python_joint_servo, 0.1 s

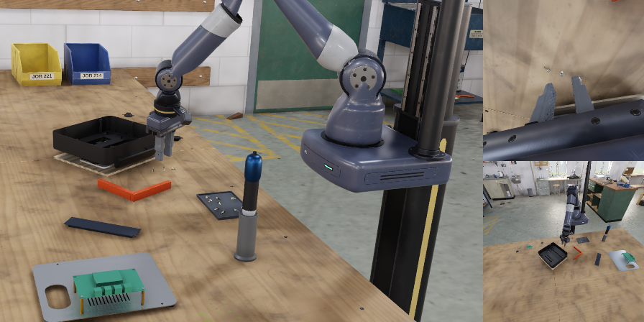R joints 27 57 83 -11 39 36, 490 -249 51, -1 -13 -99, 81 58 -9, 27. Torso joints 528. Base. Camera 1024 1420 664, -39 -86 -33, -92 39 8
arm.servo_j([0.470, 0.991, 1.440, -0.195, 0.674, 0.625])
arm.gripper.move(0.027)
torso.move(0.528)
base.move(0.000, 0.000, 0.000)

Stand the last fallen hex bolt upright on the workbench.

arm.servo_j([0.507, 0.973, 1.457, -0.119, 0.688, 0.263])
arm.gripper.move(0.030)
